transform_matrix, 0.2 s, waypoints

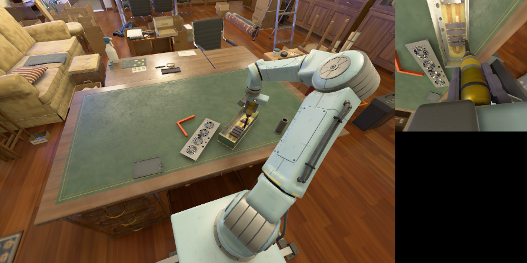R 523 -264 989, 0 0 -100, -73 -68 0, 32. Base. Camera 14 162 1526, 62 -20 -76, -30 -95 0
matrix: 0.682 -0.731 -0.001 0.523 -0.731 -0.682 -0.004 -0.264 0.003 0.004 -1.000 0.989; gripper: 0.032
base: 0.000 0.000 0.000

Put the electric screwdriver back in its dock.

matrix: 0.682 -0.731 -0.002 0.515 -0.731 -0.682 -0.006 -0.296 0.003 0.005 -1.000 0.998; gripper: 0.000
